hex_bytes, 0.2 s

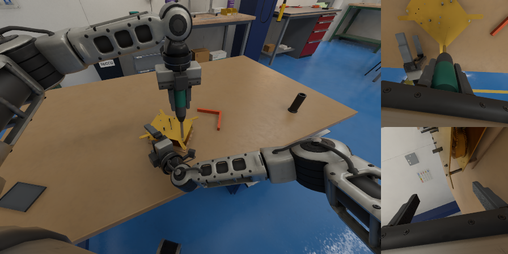R -142 401 333, -61 18 77, 5 98 -19, 107. L -31 264 358, 0 100 -1, 97 0 24, 34. Base. Head 14 45. Camera 499, 0 71 71, 100 0 0

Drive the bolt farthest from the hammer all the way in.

80080080080080080007C7FE80B837800800800FFD800800800800800
